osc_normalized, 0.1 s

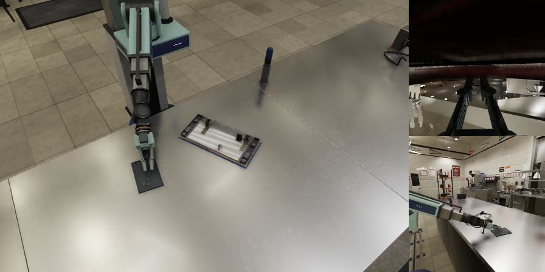R 730 -327 791, 87 -33 -37, 35 94 0, 12. Base. Camera 1359 -471 1647, -56 36 -74, 55 84 -1

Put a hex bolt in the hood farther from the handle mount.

[0.000, 0.000, -0.009, 0.004, 0.006, -0.028, 0.76, 0.000, 0.000, 0.000]
